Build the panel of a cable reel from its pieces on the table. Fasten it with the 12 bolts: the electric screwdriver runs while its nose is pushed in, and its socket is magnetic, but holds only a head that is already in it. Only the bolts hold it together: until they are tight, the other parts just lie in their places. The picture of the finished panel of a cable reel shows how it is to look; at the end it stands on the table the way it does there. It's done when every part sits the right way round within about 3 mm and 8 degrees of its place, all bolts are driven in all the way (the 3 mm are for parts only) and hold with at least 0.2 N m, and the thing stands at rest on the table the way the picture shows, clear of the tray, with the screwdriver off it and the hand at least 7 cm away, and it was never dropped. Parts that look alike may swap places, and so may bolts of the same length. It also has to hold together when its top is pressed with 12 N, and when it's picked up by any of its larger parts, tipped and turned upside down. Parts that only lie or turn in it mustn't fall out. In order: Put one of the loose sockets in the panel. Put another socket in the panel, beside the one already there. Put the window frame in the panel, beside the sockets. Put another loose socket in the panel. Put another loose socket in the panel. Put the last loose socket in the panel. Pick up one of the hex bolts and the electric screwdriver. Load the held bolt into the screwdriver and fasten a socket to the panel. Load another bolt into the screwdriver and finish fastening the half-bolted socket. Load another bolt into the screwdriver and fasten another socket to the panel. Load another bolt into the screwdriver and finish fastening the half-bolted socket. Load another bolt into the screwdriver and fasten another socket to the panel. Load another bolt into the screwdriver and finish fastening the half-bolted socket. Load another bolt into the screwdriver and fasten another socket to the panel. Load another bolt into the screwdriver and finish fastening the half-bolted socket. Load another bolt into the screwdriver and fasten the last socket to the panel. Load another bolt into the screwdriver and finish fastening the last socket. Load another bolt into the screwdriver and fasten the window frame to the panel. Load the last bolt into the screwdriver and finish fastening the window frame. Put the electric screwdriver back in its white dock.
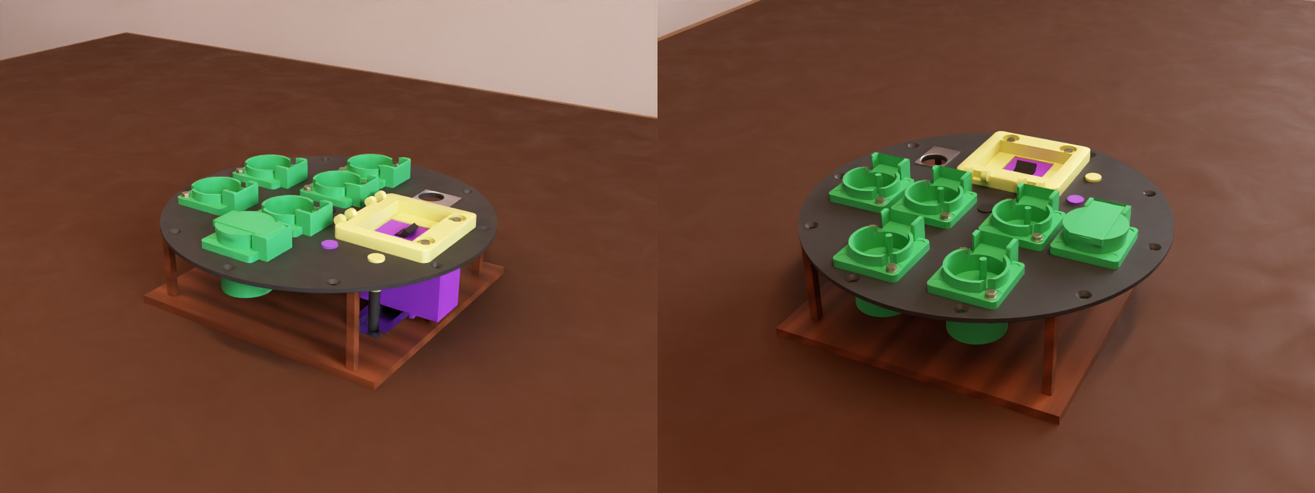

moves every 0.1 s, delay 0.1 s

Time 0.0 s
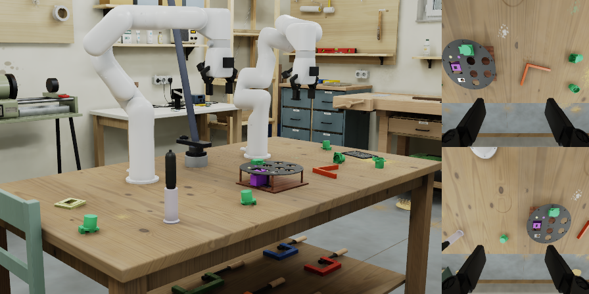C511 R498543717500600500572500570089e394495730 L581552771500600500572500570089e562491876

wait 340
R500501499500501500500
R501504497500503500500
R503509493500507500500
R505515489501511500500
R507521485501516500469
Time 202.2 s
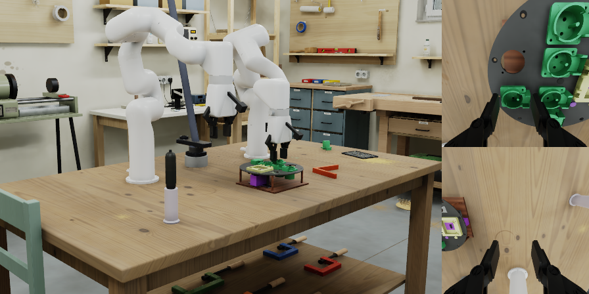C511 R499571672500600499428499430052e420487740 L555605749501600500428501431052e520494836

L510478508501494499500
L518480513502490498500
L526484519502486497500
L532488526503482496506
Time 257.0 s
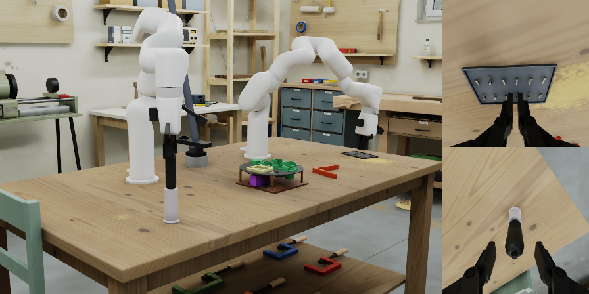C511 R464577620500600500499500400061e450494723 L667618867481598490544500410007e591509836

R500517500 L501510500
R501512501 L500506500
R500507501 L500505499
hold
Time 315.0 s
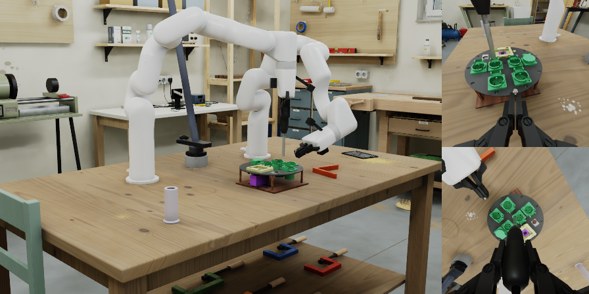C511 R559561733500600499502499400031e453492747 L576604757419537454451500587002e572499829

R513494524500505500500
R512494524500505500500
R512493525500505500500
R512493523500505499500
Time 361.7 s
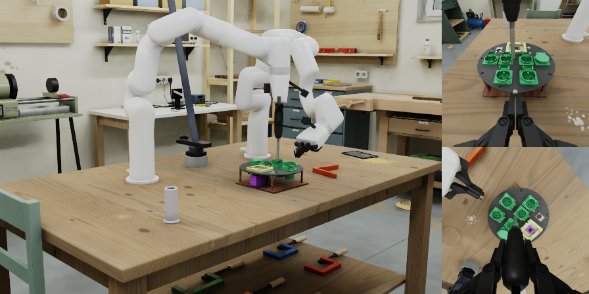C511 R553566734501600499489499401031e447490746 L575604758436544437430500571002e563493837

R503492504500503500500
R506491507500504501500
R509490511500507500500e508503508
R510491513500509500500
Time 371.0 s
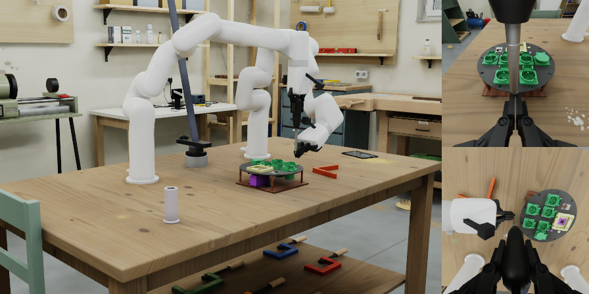C511 R573560755500600499441499419031e466501756 L575604758436544437430500571002e563493837

R500501501500507500500
R500501501500506500500
hold
R500501501500499500500
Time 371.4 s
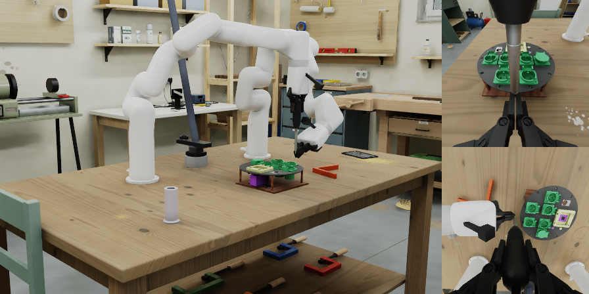C511 R573560755500600499435499424031e466501756 L575604758436544437430500571002e563493837

R500502500500497500500
R499502500500497500500
R499502500500498500500
hold
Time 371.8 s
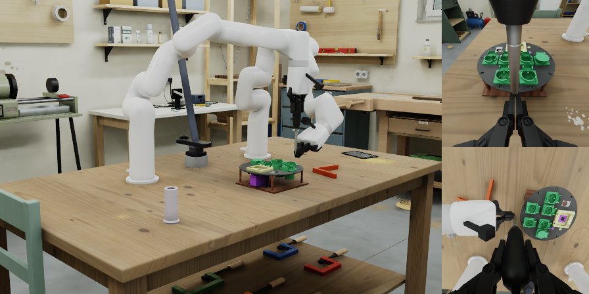C511 R573560755500600498437498423031e466501756 L575604758436544437430500571002e563493837

hold
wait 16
R500502500501499500500
R500501500501498500500
R500501499500496500500
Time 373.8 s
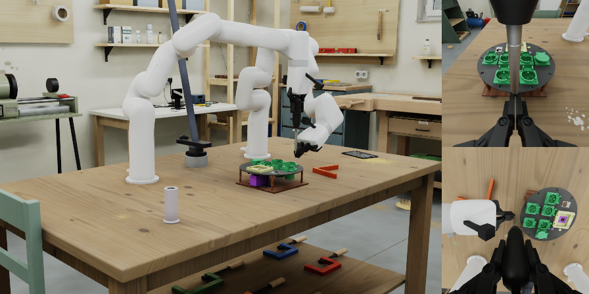C511 R573560755500600499438499422031e466501756 L575604758436544437430500571002e563493837

R500501500500494500500
R500501499500493500500
R500501500500493500500
R500501500500494500500
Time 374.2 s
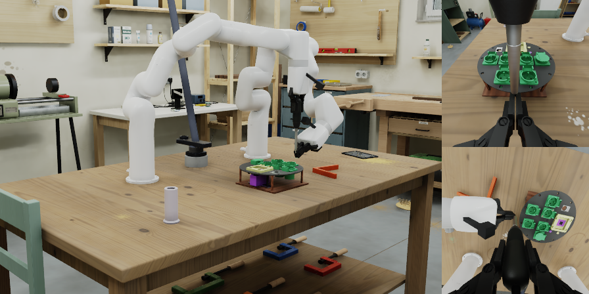C511 R573560755500600499445499417031e466501756 L575604758436544437430500571002e563493837

R500501501500496500500
R500501500500500500500
R500501501500504500500
R499501500500506500500
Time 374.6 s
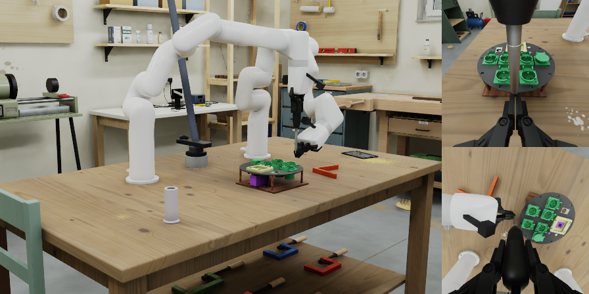C511 R573560755500600498447499415031e466501756 L575604758436544437430500571002e563493837

R499501500500507500500
R499501500500507500500
R500501500500507501500
R500501499500507501500
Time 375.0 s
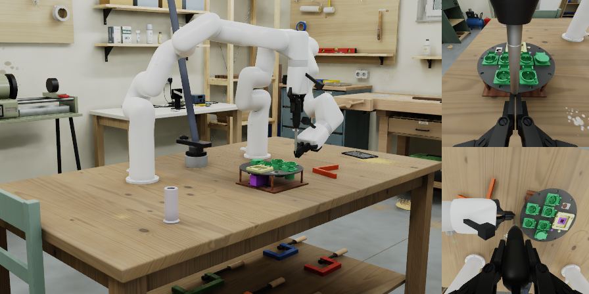C511 R573560755500600498439499421031e466500756 L575604758436544437430500571002e563493837

R500501499500506500500
R500501499500507500500
R501501500500507500500
R501501500500506500500
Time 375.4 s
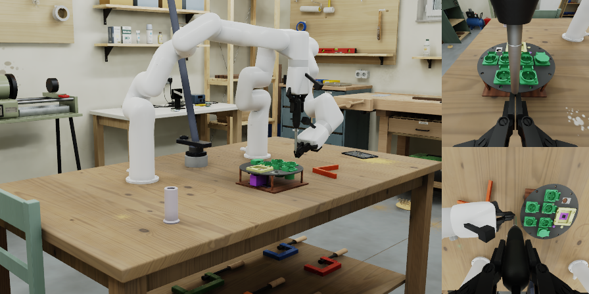C511 R573560755500600499431499427031e466501756 L575604758436544437430500571002e563493837

R501501501500505500500
R500501501500501500500
R500501501500497500500
R499500501500494500500
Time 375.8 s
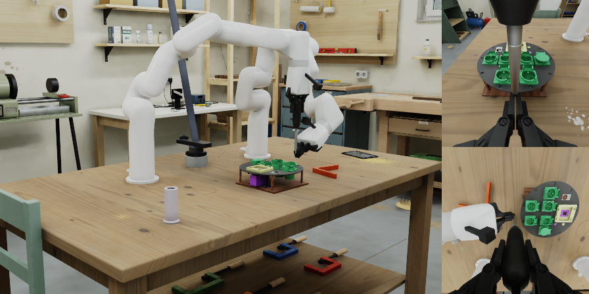C511 R573560755499600499428499430031e467501756 L575604758436544437430500571002e563493837

R499500500500493500500e498500503
R499500500500493500500
R500501499500494500500
R501500499500496500500
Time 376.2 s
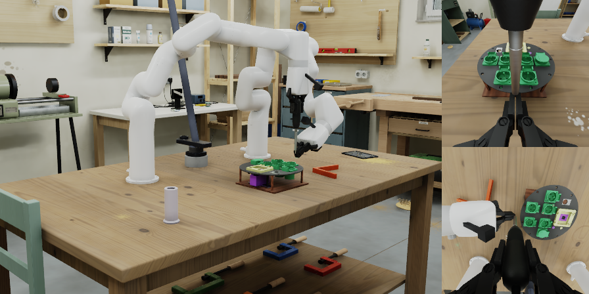C511 R573561755500600498434499425031e466501757 L575603758436544437430500571002e563493837

R501501499
hold
R500500500
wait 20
L500500500500500500503
hold
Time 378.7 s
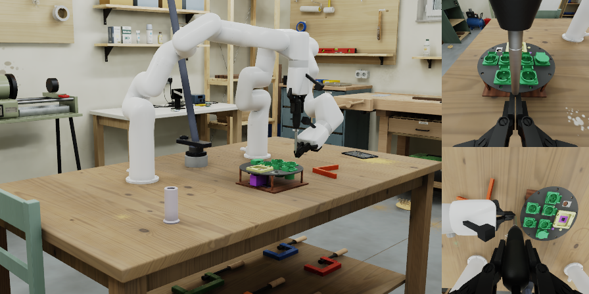C511 R573561755500600499437499422031e466501757 L575604758436544437430500571002e563493837

hold
R500499500500499500500
hold
hold
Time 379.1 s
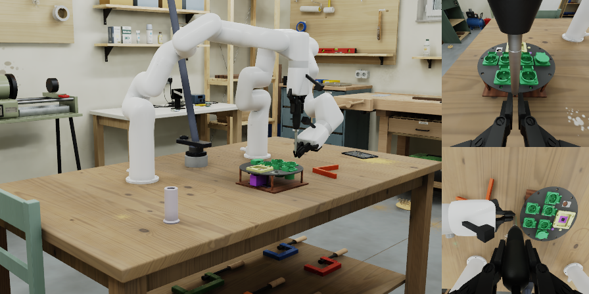C511 R573561755500600499437499422031e466501757 L575604758436544437430500571008e563493837

hold
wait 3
R500498500 L501500501
R499497500 L502499503
R499495499 L504497504
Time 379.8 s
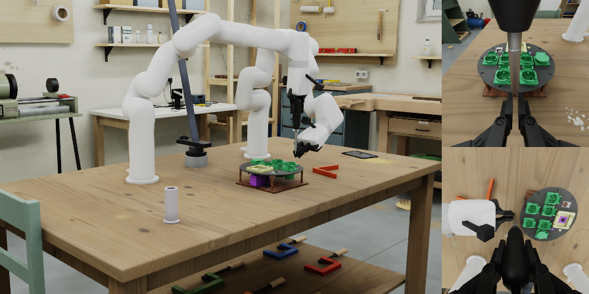C511 R573561755500600499438499422031e466501757 L575604758436544437430500571008e563493837

R498494498 L505496505
R496493496 L507495507500499500500
R493494494 L510496512502497502500
R490496493 L514497516504493504500
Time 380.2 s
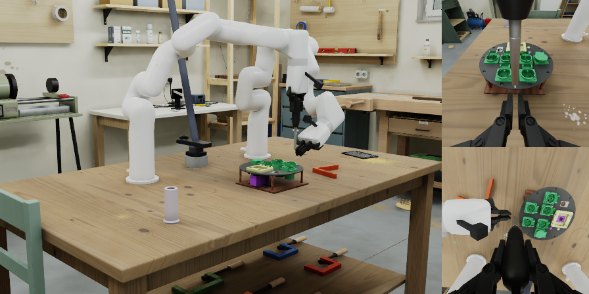C511 R572559754500600499438499422031e465500756 L578602760436544437429500571008e562492839

R486499491 L518499522507489505500
R483500489 L522500526509486507500
R481502486 L524502529511483508500
R479503485 L526504532512481509500
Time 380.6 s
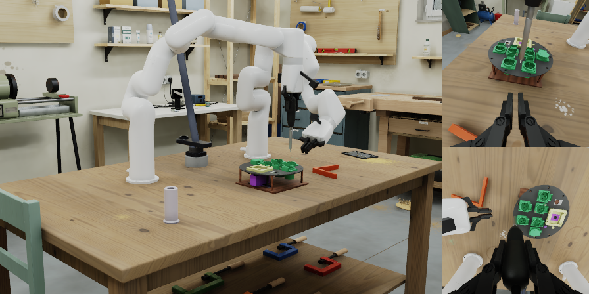C511 R566558750500600499438499422031e459496754 L585601769443546432420488559008e561490844

R478504484 L527505533513480509500
R478505485 L528506533513480510500
R479504487 L525504530512481509500
R480503486 L525505532513480509500
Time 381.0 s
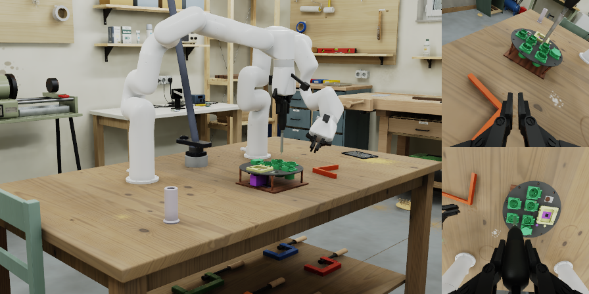C511 R557560744500600499438499422031e450491750 L597603783457552426410467529008e559489850

R480503485 L527504533513480509500
R480504485 L526506533513480509500
R483503487 L526506533513480509500
R486502490 L526505533513481509500
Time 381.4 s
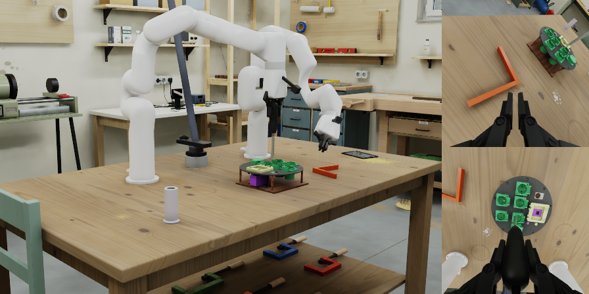C511 R548562737500600499438499422031e442489745 L609606797472561426412452494008e556488855

R489502492 L528505533513480509500
R493500494 L528506534513480509500
L526506534513480509500
R499499500 L527504533513480509500
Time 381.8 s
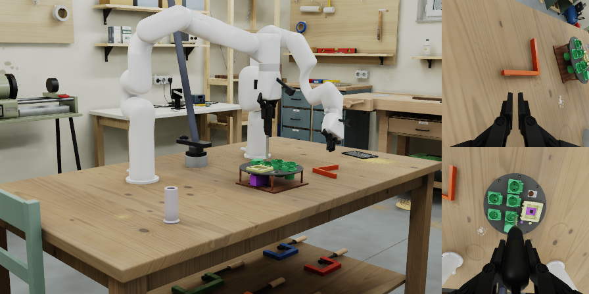C511 R543563734500600499438499422031e437488742 L620608812483572432427445460008e556488856

L526504533513480510500
L526504533513481509500
R500499500 L526505535513480509500
L526505533513480509500
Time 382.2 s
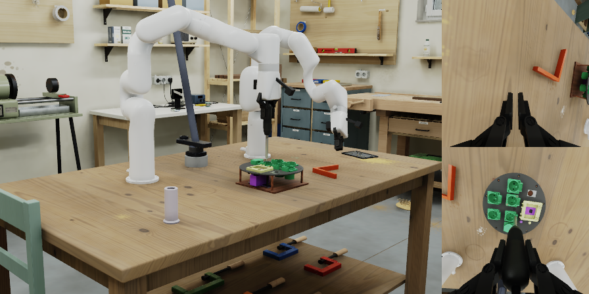C511 R543563734500600499438499422031e437488742 L632610827491582444451447430008e559488856

L526506534513480509500
L526505533513481509500e518506488
L525505534513480509500
L526505533513480509500
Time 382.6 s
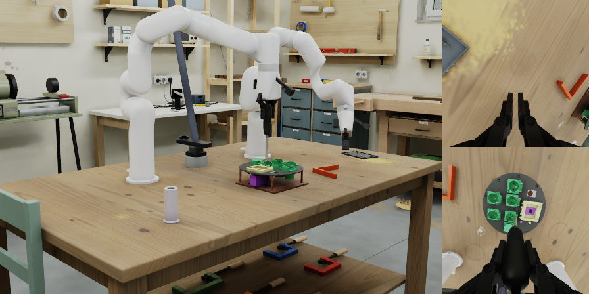C511 R543563734500600499438499422031e437488742 L643613842494591458482458411008e565490853

L526506534513480509500
L526505533513481509500
L525504535513480510500
L525504533513480510500
